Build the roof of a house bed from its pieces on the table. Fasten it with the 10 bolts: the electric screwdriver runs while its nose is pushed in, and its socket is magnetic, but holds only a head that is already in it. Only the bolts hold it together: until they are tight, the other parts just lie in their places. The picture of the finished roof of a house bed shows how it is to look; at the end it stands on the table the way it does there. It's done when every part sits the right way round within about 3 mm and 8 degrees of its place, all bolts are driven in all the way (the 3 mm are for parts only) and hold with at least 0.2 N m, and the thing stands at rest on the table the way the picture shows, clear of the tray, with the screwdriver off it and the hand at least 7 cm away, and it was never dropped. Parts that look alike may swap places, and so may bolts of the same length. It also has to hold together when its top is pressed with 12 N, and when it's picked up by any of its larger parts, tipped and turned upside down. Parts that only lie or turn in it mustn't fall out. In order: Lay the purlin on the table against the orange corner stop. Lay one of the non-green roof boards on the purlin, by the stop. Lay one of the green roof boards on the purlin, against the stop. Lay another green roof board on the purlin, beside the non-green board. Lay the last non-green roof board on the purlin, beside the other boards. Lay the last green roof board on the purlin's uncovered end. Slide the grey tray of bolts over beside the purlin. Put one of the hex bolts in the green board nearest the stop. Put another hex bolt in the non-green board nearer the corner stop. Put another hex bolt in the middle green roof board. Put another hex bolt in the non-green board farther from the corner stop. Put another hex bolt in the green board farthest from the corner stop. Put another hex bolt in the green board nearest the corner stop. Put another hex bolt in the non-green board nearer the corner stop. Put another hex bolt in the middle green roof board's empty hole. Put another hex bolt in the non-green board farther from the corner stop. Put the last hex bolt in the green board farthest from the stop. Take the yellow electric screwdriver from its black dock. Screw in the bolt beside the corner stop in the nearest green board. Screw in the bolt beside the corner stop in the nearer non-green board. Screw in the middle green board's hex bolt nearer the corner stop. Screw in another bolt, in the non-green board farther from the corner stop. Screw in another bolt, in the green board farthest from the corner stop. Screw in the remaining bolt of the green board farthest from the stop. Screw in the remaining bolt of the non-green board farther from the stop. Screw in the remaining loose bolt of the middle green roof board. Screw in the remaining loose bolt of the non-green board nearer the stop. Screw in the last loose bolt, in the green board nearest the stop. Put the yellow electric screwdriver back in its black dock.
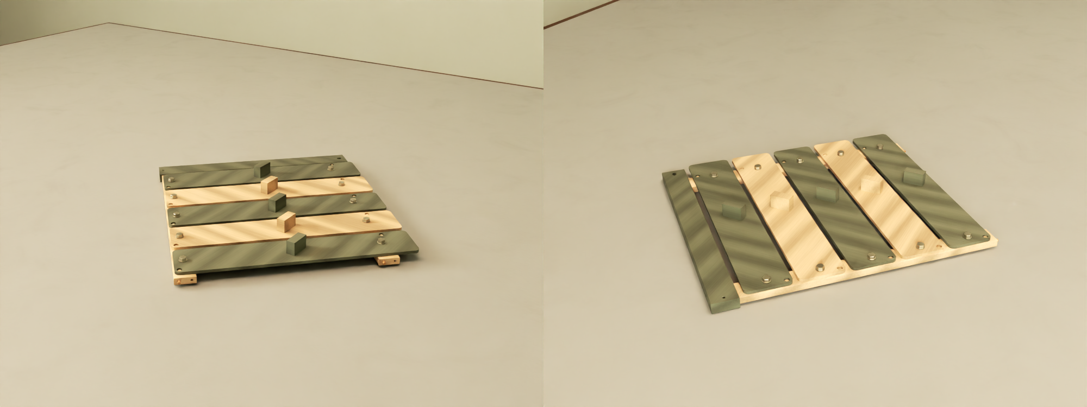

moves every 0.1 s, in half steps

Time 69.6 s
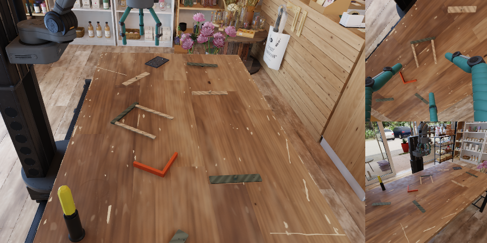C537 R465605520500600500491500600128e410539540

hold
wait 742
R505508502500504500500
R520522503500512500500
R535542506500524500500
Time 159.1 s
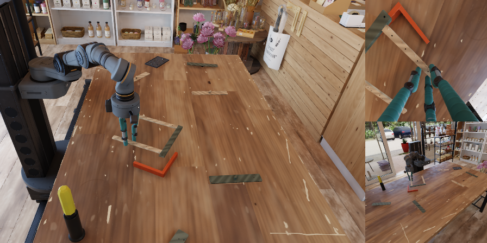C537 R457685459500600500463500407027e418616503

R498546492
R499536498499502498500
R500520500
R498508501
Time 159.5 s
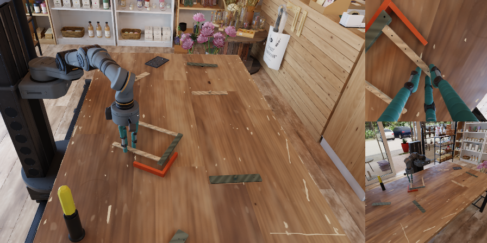C537 R457692459500600500461500408027e419619504

hold
hold
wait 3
R500500500500502500500
hold
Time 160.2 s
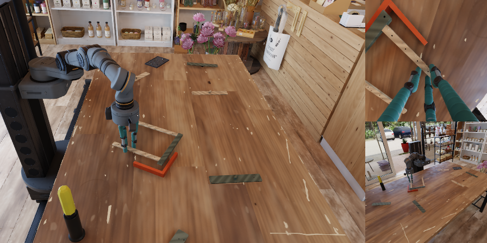C537 R457691459500600500460500408027e419618504

R500500500500500500500
hold
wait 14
R502508499
R503520496
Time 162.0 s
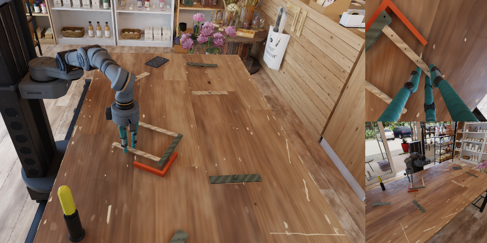C537 R457692459500600500460500408027e419619504

R503526496
R503524496
R502518499
R503510501
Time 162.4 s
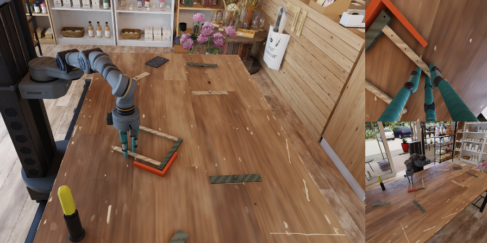C537 R457697458500600500460500408027e420622503

R502506499
R500502496
R502502492
R504502491
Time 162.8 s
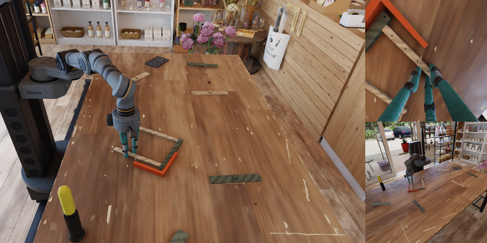C537 R458698457500600500460500408027e420623502

R503502494
R503502496500500500514
R501502497500500500512
hold
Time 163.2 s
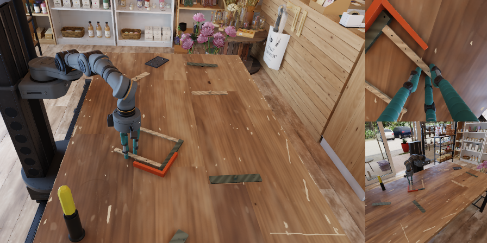C537 R458698457500600500460500408033e420623501

hold
R500504500
hold
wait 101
R500502500
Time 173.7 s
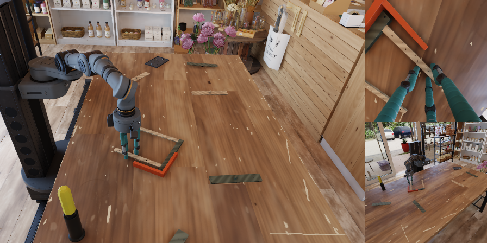C537 R458698457500600500460500408039e420623501

R500492500
R500476500500500500490
R499456498500500500482
R498446501
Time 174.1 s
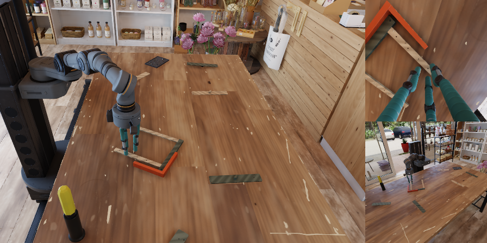C537 R458691456500600500460500408027e419621501

R497452499
R500464500
R500480500
R500494500
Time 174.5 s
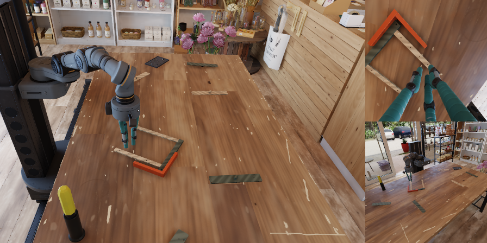C537 R458684456500600500460500408021e418618499

hold
hold
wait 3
R500500504 B500498500
R499500507 B500496500
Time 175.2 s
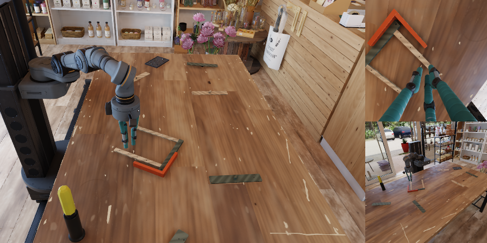C537 R458684457500600500460500408021e418618499

R499500510 B500494500
R499500514 B500493500
R500500516 B500492500
R499500519 B500491500
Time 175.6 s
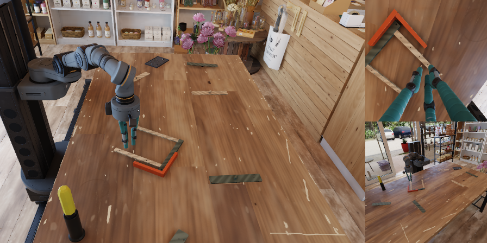C537 R458684456500600500460500408021e419616500

R497500520 B500490500
R497498524 B500489500
R498500526 B500487500
R498500526 B500486500
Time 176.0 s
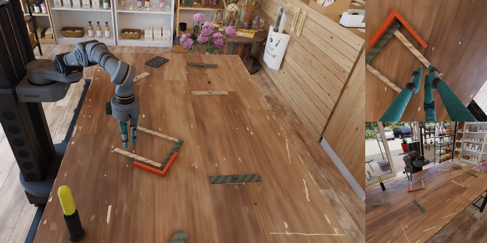C537 R458684457500600500460500408021e419612500

R497500527 B500486500
R496500530 B500485500
R498500533 B500484500
R498500530 B500484500
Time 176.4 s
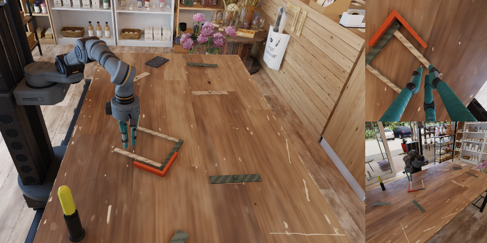C537 R458684456500600500460500408021e419609500

R498500530 B500484500
R498500533 B500484501
R497500531 B500484501
R495500532 B500484500
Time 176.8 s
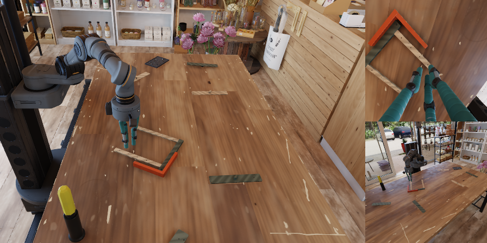C537 R458684456500600500460500408021e419606500

R497500531 B500485500
R498500530 B500485500
R498500529 B500486500
R497500524 B500486500
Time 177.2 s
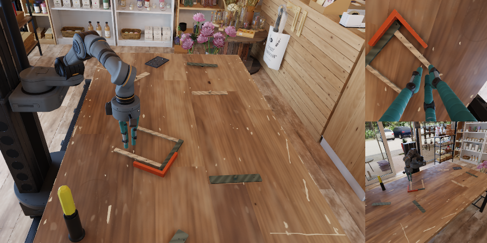C537 R458684456500600500460500408021e418603499

R497500524 B500487500
R497500524 B500488500
R498500522 B500489500
R499498519 B500491500
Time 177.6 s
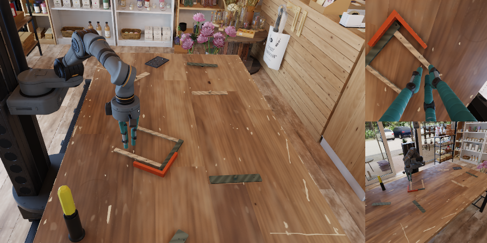C537 R458684456500600500460500408021e418601498

R498500517 B500492500
R499500514 B500493500
R499500510 B500495500
R499500507 B500496500
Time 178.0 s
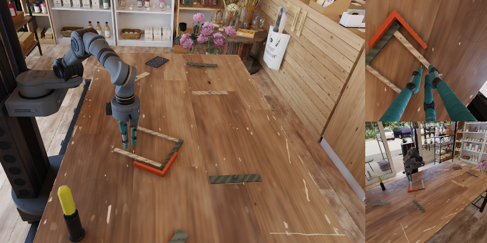C537 R458684456500600500460500408021e418600498

hold
hold
hold
hold
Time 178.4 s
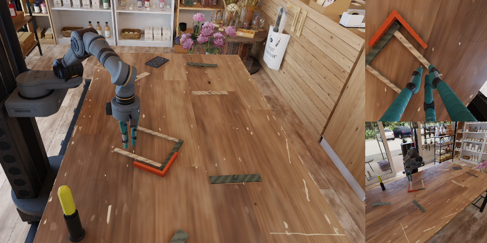C537 R458684456500600500460500408021e418600497

R500500500
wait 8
R502494504500498500500
R507484512502492499500
R518480529506482494500
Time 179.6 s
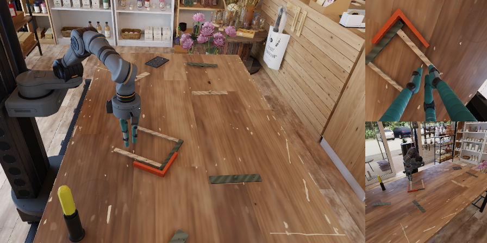C537 R459682458501600501465502406021e418599498

R537486551510468490500
R551494568511456487500
R559496579512448484500
R560498581513448482500
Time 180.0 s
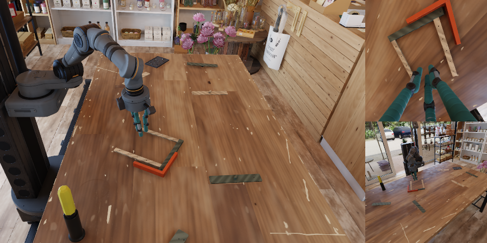C537 R471680474509599512499512401021e419598502

R559500582511448478500
R558502585510448476500
R560500588509448475500
R562502587508448473500
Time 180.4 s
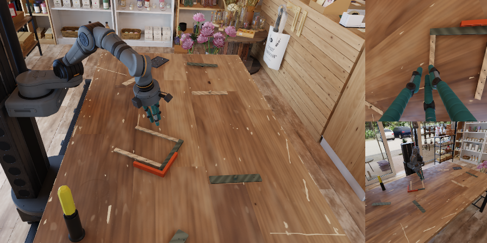C537 R484681493519595524541515410021e422598507

R562502584507450471500
R562502584504452470500
R560498584503452469500
R560494584502452467500
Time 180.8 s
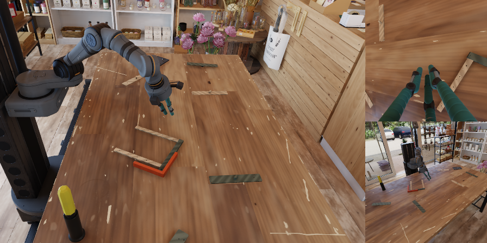C537 R497681512528589536574504433021e426600512

R561492583501454465500
R561496583500456463500
R561500585499456462500
R561500585498458460500
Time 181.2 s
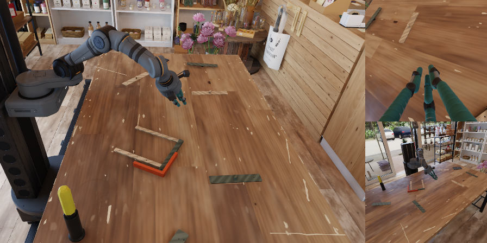C537 R511680531537580547591481463021e431604517

R562494587496458459500
R559492586495460457500
R556494586494462455500e519534535
R557496583493464454500
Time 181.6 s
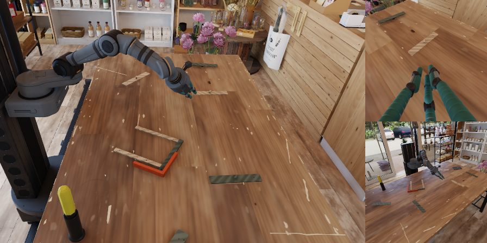C537 R523679550544570557587451493021e436610524

R559498582493466454500
R559498579493468454500
R558496580492468452500
R560496584491470450500
